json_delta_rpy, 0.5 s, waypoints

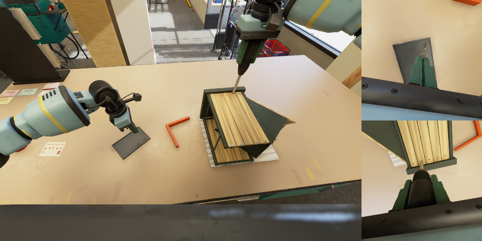R 628 -222 332, 1 0 -100, -11 99 0, 36. L 514 197 76, 0 -23 -97, -93 -37 9, 2. Base. Head 0 52. Camera 174 0 576, 62 0 -79, 0 -100 0

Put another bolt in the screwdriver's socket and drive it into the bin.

{"right": {"position": {"x": -0.2, "y": -0.4, "z": -3.6}, "rotation": {"roll": -0.1, "pitch": 0.0, "yaw": 0.0}, "grip": 0.24}, "left": {"position": {"x": -0.6, "y": -108.3, "z": 45.8}, "rotation": {"roll": -38.6, "pitch": -8.6, "yaw": -7.7}, "grip": 0.00}, "base": {"forward": 0.0, "left": 0.1, "turn_left": 0.0}}
